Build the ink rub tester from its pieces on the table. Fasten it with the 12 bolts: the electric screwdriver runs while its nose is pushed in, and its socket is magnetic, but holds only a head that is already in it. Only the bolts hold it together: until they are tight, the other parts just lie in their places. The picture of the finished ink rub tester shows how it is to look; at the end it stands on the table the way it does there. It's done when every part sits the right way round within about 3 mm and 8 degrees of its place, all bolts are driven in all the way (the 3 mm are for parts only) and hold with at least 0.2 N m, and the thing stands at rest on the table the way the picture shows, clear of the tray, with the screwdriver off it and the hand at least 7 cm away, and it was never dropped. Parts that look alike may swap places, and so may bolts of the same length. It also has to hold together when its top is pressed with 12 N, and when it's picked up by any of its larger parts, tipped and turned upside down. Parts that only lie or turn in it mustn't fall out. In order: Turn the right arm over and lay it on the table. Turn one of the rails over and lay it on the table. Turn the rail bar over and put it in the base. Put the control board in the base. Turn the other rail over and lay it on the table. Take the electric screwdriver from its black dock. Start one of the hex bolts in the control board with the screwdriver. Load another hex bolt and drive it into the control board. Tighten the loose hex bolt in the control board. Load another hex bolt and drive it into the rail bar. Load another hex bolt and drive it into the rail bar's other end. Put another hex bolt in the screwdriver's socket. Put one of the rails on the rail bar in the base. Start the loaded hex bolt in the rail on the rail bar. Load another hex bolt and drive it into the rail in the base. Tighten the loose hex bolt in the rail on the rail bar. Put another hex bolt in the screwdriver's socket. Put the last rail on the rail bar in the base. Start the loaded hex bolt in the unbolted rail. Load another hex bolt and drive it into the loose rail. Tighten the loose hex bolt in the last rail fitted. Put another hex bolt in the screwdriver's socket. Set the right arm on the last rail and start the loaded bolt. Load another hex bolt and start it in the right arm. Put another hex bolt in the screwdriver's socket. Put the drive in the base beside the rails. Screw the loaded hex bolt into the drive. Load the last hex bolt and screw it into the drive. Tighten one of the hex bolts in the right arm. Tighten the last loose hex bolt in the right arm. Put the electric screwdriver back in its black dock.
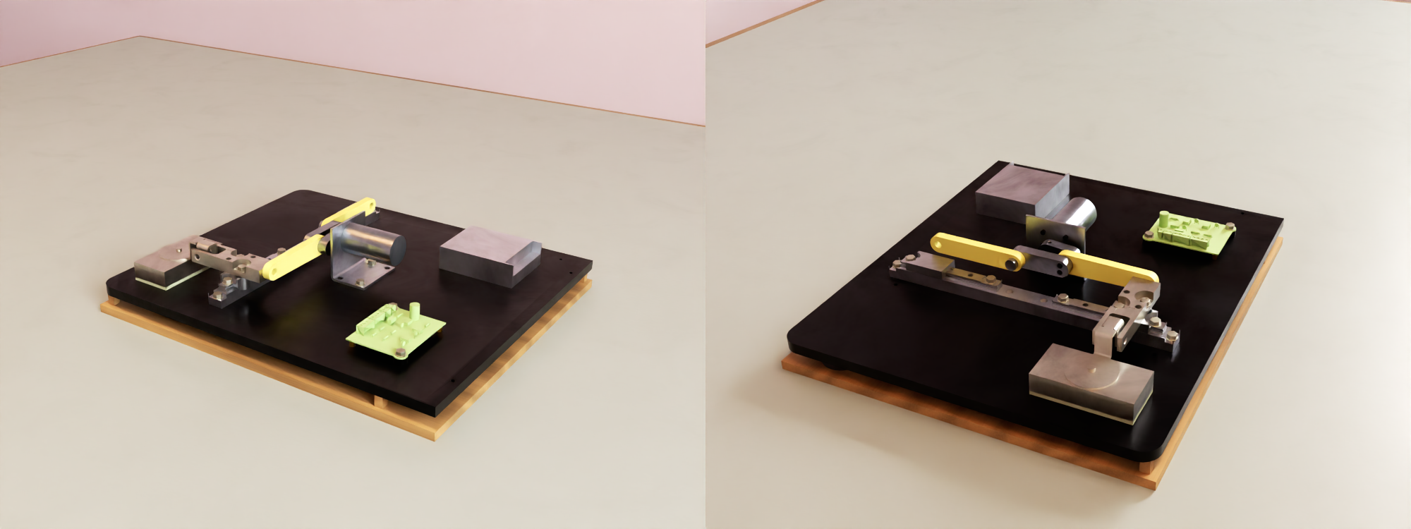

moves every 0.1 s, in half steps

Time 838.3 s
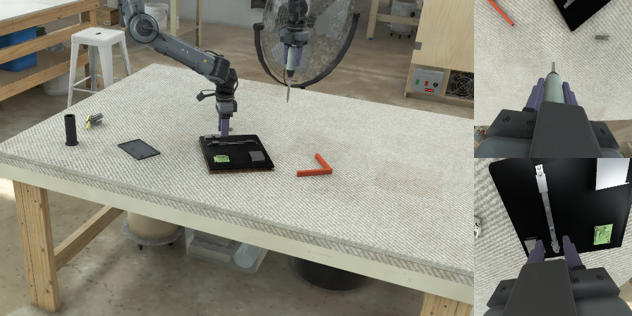C527 R497710709502600499519498402039e428609686 L557650756500600497416502555035e556544818

hold
hold
hold
hold
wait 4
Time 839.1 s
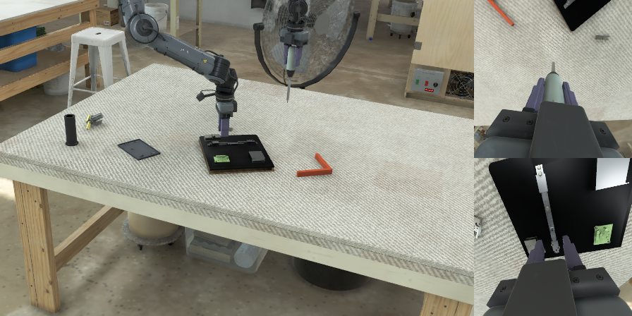C527 R497710709502600499519498402039e428609686 L557650756500600497416502555035e556544818

hold
hold
hold
hold
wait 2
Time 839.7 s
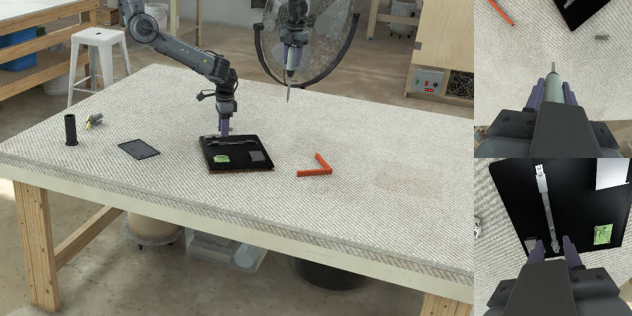C527 R497710709502600499519498402039e428609686 L557650756500600497416502555035e556544818

hold
R497500500500502500500 L495500496500502500500
R490498500503508500500 L485502489500506500500
R476498498503520500500 L468506476500512500500
R464500494504532502500 L450512465500520500500
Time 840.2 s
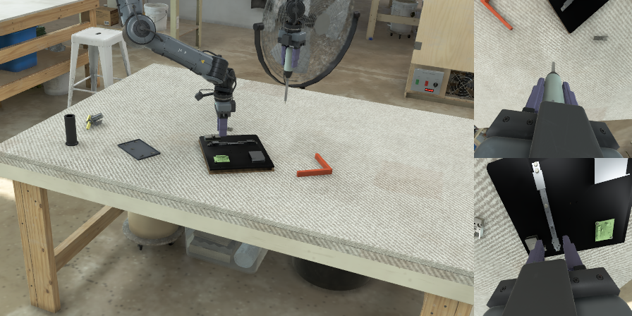C527 R494710709501600500512500401039e424610685 L554651753500600497419502559035e556545815

R452500495505542504500 L433514455500526500500
R448500496505550504500 L423514445500528500500
R443500497505554504500 L420514440500530500500e491514425
R441498493506554505500 L418516438500532500500
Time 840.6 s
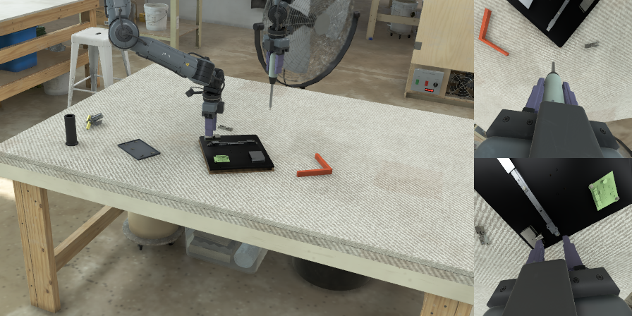C527 R482710709499600504475503403039e410614687 L537655742500600497433502575035e555549802

R440496492508554504500 L420514440498532501500
R443496492507554503500 L418512441498532501500
R444496494505554504500e433500516 L417514439500532500500e469516416
R444496494505554504500 L420520437500532500500
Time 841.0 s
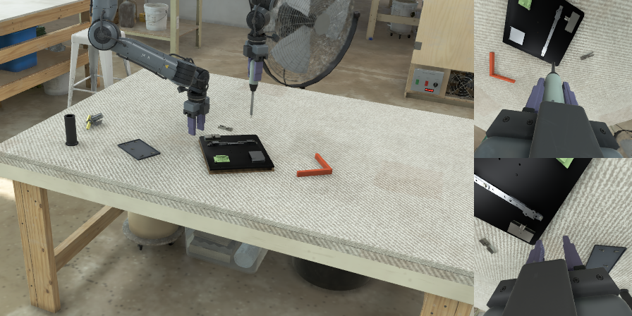C527 R469709708499600509438507422039e395616691 L519658729499600497454502589035e549553784

R443496492507554503500 L422520436500530500500
R440498496508554504500 L421518439500530500500
R442498495506554505500 L433520448500526500500e454514432
R445496495505554504500 L456528463500518500500
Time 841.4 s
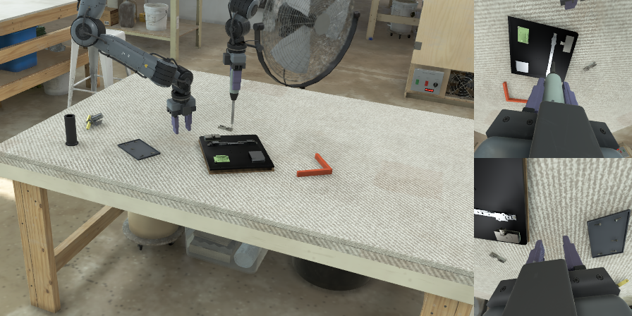C527 R457708708501599514411507454039e380615698 L503663716498600498475502597035e539557767

R445496495507554503500 L476530480498510501500
R445496495507554503500 L491528494
R445500495507554503500 L502518499
R442504495507554503497e447480536
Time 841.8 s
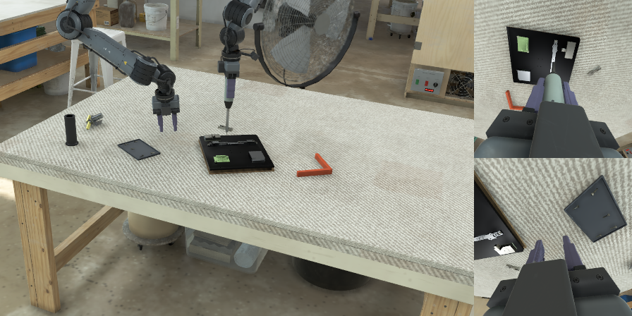C527 R445707707506598518400507495039e366611707 L500669714498600497479502598035e535561764

R443508497507554503507 L500498500
R448510496507554503490
R449514497508554501500
R448518496508554501500
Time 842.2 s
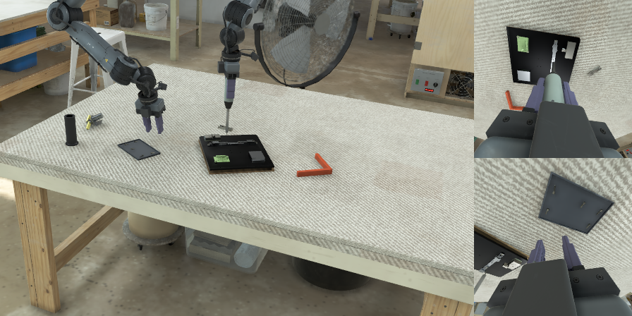C527 R433709707512597521407504536036e356607716 L500669714498600497479502598035e535561764

R446520494507554500492e470478541
R446520494507554500489
R449520495506550501500
R459520498506544501500
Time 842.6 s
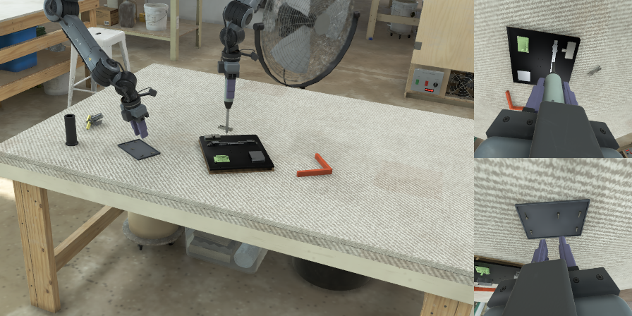C527 R422714705520596519429500571025e351603726 L500669714497600497479502598035e535561764

R472516498504534499500
R483510497502522499500
R492506499500510500500
R497502500500504500503
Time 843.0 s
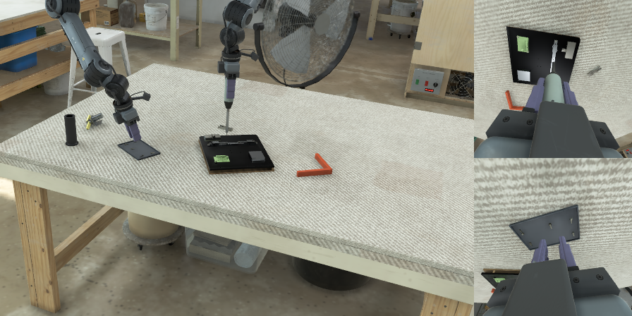C527 R418716705523596518443499582025e351601730 L500669714498600497479502598035e535561764

hold
hold
R500500500500498500496
hold
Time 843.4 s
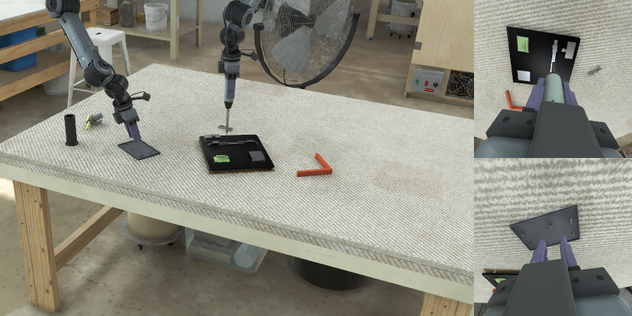C527 R418716705524596518444499583028e351601731 L500669714498600497479502598035e535561764

hold
R501500502500500500506
hold
hold
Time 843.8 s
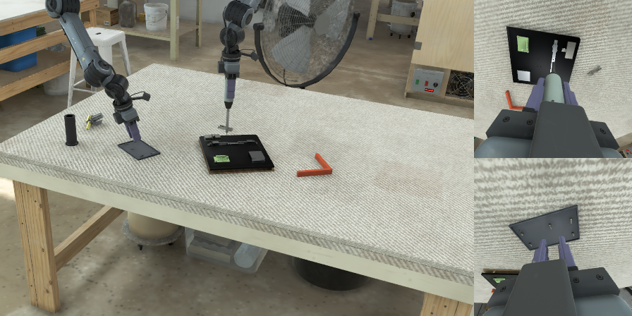C527 R418716705524596518443499582024e351601731 L500669714498600497479502598035e535561764

hold
hold
hold
hold
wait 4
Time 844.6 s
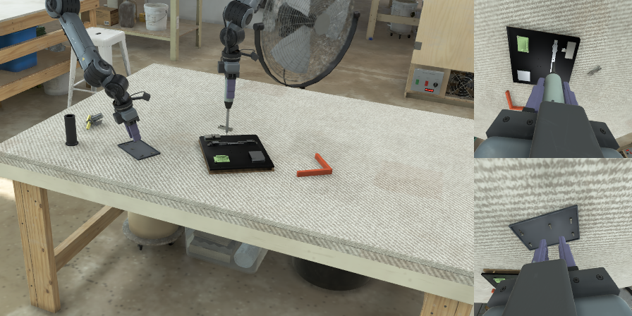C527 R418716705524596518443499582024e351601731 L500669714498600497479502598035e535561764

hold
hold
hold
hold
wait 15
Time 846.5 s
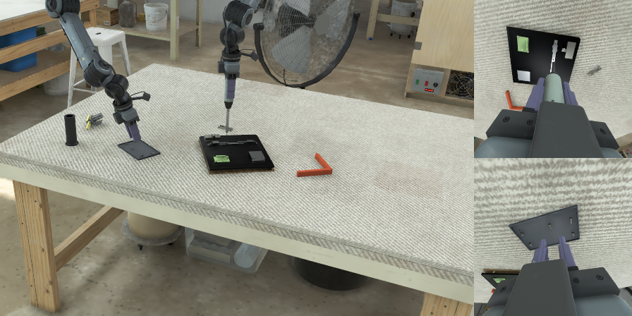C527 R418716705524596518443499582024e351601731 L500669714498600497479502598035e535561764

hold
hold
hold
hold
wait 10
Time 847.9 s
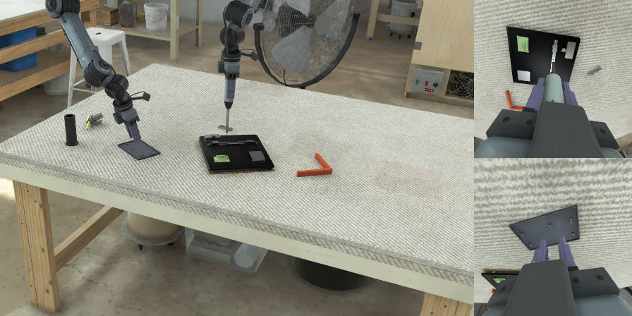C527 R418716705524596518443499582024e351601731 L500669714498600497479502598035e535561764

hold
hold
hold
hold
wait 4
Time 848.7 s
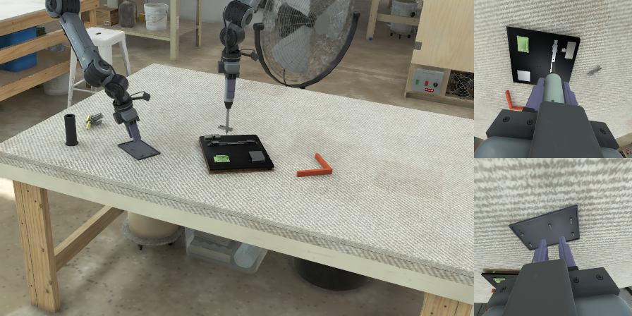C527 R418716705524596518443499582024e351601731 L500669714498600497479502598035e535561764

hold
hold
hold
hold
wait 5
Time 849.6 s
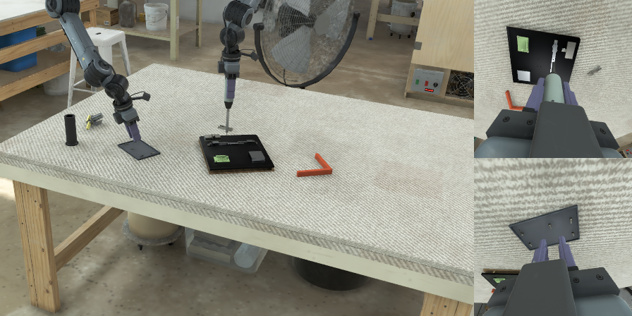C527 R418716705524596518443499582024e351601731 L500669714498600497479502598035e535561764

hold
hold
hold
hold
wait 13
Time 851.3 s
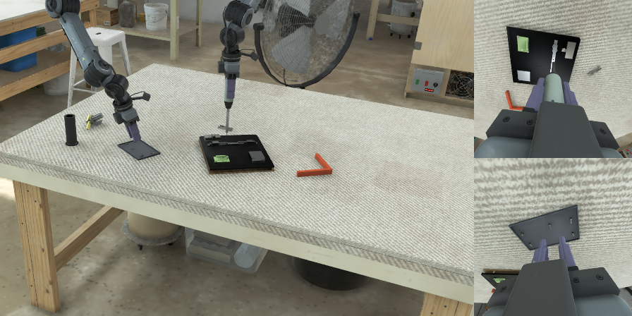C527 R418716705524596518443499582024e351601731 L500669714498600497479502598035e535561764

hold
hold
hold
hold
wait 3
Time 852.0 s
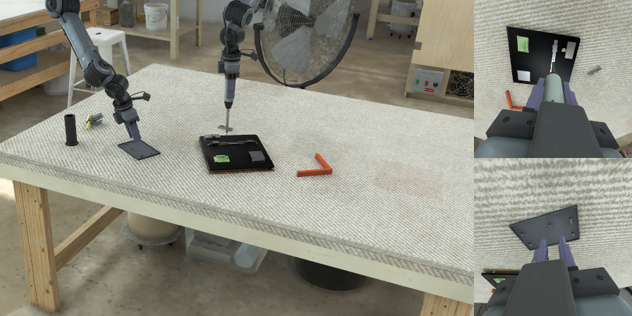C527 R418716705524596518443499582024e351601731 L500669714498600497479502598035e535561764

hold
hold
hold
hold
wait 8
